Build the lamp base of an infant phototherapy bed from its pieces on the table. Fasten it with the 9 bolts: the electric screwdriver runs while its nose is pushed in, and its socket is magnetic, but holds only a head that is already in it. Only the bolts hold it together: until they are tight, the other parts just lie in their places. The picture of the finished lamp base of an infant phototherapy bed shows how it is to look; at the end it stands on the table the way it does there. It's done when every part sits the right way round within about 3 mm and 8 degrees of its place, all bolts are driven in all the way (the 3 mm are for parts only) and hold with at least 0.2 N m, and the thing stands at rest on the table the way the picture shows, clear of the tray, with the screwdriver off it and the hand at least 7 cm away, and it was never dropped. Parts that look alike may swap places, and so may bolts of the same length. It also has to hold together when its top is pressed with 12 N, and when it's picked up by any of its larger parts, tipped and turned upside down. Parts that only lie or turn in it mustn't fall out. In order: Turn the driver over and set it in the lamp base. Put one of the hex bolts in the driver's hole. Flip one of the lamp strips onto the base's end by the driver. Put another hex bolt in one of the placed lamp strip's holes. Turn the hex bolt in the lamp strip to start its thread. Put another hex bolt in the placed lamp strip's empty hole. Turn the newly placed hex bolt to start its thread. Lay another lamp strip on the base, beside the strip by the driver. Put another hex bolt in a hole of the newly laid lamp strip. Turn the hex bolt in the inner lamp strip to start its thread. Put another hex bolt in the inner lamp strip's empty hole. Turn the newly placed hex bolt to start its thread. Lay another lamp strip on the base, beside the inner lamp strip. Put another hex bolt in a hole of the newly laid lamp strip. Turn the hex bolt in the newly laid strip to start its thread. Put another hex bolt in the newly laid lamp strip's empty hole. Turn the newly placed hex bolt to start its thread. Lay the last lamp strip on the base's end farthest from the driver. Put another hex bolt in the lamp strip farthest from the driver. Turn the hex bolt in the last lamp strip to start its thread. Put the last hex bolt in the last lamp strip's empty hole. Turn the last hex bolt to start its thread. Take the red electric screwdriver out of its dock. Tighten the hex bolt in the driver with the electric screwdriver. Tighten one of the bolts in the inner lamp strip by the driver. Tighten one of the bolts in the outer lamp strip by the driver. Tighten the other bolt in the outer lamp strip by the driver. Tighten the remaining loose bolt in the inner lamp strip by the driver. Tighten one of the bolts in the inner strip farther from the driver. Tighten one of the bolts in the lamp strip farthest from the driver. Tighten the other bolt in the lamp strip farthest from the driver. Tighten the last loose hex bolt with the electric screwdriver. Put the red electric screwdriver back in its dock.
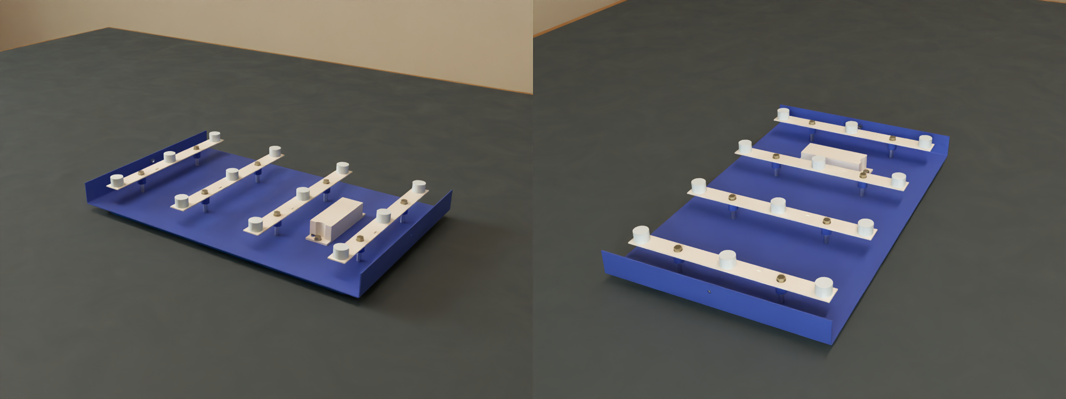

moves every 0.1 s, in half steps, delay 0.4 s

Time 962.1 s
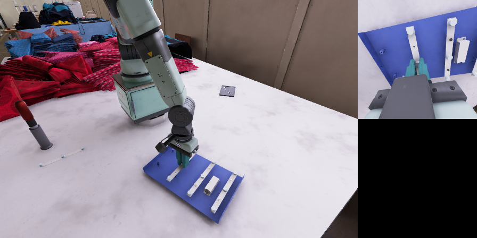C535 R501626360500600500579500439012e469494373

R500504500
R500504500
hold
R500502500
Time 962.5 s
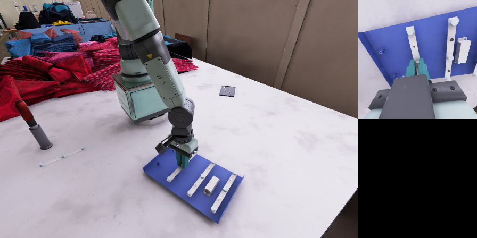C535 R501627360500600500579500439012e469495373

R500502500
hold
R500500500
hold
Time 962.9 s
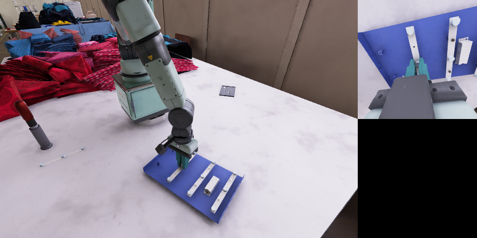C535 R501628360500600500579500439012e469495372

hold
hold
hold
hold
hold
hold
hold
hold
hold
hold
hold
hold
hold
hold
R500500500500500500515
R500500500500500500506
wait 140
R500496500
R500492500
R500480500
R500468500
